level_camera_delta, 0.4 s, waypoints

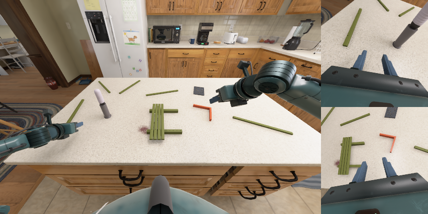R 248 266 376, -11 76 64, 98 -1 17, 45. L -470 446 400, -13 58 81, 99 1 15, 45. Base. Head 0 39. Camera 527, 0 63 78, 100 0 0

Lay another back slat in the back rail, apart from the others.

R500500500 L378504513514495501500 B500500500
